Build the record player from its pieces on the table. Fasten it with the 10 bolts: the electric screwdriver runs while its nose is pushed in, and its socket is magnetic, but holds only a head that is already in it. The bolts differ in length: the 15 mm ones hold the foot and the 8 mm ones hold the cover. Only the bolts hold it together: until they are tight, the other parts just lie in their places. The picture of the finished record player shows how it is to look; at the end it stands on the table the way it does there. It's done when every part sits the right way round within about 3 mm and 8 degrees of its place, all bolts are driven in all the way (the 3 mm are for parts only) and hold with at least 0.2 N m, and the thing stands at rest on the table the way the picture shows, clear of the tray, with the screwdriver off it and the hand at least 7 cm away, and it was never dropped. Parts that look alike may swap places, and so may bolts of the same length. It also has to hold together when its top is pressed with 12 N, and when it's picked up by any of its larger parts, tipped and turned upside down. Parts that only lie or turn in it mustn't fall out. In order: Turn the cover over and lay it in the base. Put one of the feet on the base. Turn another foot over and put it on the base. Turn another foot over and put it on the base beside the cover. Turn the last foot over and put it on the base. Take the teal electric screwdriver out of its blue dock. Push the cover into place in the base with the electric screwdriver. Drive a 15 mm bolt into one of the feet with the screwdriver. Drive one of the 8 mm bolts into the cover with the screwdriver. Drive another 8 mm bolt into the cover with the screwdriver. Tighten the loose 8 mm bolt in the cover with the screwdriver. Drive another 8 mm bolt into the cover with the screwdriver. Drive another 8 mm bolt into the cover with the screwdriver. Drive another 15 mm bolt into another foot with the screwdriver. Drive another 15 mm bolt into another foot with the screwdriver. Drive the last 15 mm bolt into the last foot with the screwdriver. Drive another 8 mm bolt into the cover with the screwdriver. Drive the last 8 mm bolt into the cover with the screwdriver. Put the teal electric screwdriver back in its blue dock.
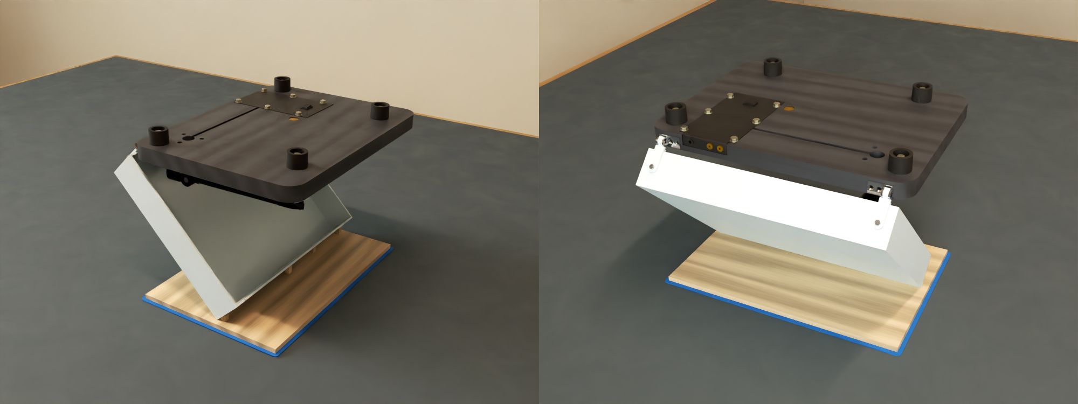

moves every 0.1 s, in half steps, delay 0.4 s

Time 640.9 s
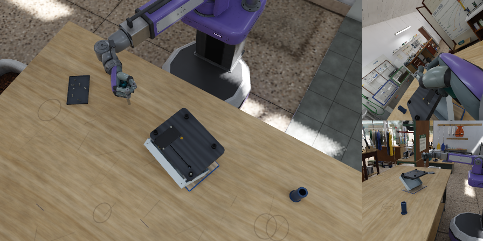C567 R454749385592505460461491409000t536566601i518532574m506529574r491526568l480527570e439752446

R415534557499494502500
R416534559500492502500
R415534561500492502500t499502499
R415534561500492502500
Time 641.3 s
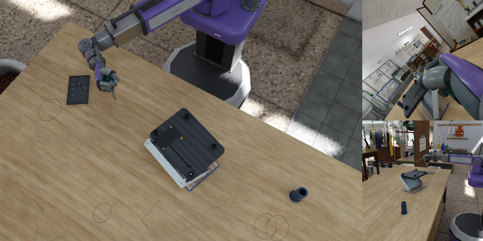C567 R437757396593503464464489407000t536565601i518532574m506529574r492526568l480527570e421761454

R416536561500494500500
R422534557502494500500l503500478
R432534550
R444534539500496500500
